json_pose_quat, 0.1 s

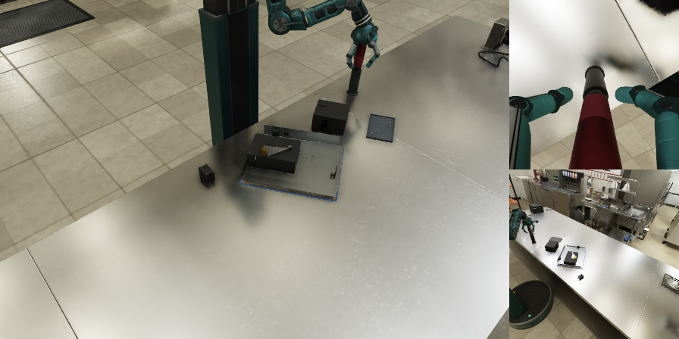R 363 259 143, -1 0 -100, -92 -39 1, 60, tips 0 -38 152, 33 19 152, -33 19 153. Base. Camera 1154 -1002 932, -54 48 -69, 67 74 0
{"arm": {"position": [0.363, 0.259, 0.143], "rotation": [0.003, 0.834, -0.552, -0.002], "gripper": 0.060, "thumb": [0.000, -0.038, 0.152], "index": [0.033, 0.019, 0.152], "middle": [-0.033, 0.019, 0.153]}, "base": [0.000, 0.000, 0.000]}

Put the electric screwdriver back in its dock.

{"arm": {"position": [0.364, 0.258, 0.157], "index": [0.034, 0.019, 0.152], "middle": [-0.033, 0.019, 0.152]}}
